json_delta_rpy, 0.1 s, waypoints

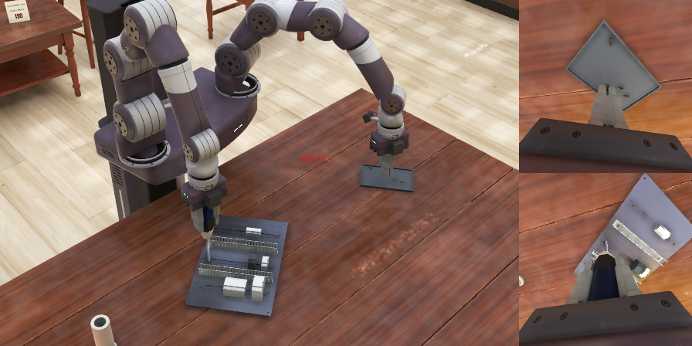R 304 -240 144, 0 0 -100, 26 97 0, 33. L 502 298 47, 9 -5 -100, 49 87 0, 2. Base. Camera 1071 -1062 1218, -46 62 -64, 80 60 1

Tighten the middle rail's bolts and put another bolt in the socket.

{"right": {"position": {"x": -0.2, "y": 0.0, "z": -0.6}, "rotation": {"roll": 0.7, "pitch": 0.2, "yaw": 0.0}, "grip": 0.00}, "left": {"position": {"x": 0.2, "y": 0.3, "z": 0.1}, "rotation": {"roll": 0.0, "pitch": 0.1, "yaw": 0.0}, "grip": 0.00}}
